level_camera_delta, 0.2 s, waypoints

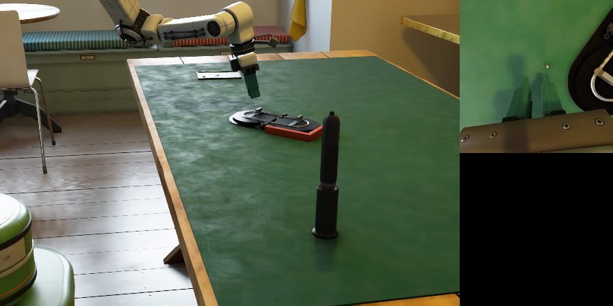R 71 531 1988, 23 97 4, 17 0 -99, 19. Base. Camera 578, 0 34 94, 100 0 0

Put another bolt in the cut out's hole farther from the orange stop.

R505500496498466506500
